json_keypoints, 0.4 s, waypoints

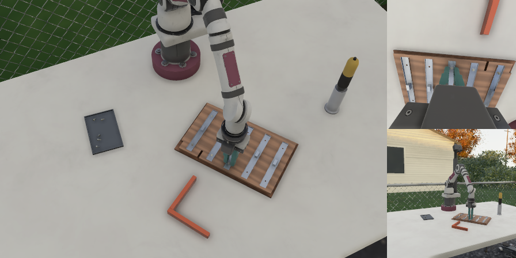R 449 -23 33, 0 0 -100, -82 -58 0, 11. Camera 942 -367 1071, -51 23 -83, 42 91 0
{"arm": {"points": [449.1, -23.6, 153.4, 461.4, -14.3, 33.4, 436.3, -32.0, 33.4]}}

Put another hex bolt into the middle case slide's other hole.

{"arm": {"points": [447.0, -29.4, 167.4, 461.0, -18.1, 47.3, 430.8, -39.0, 47.4]}}
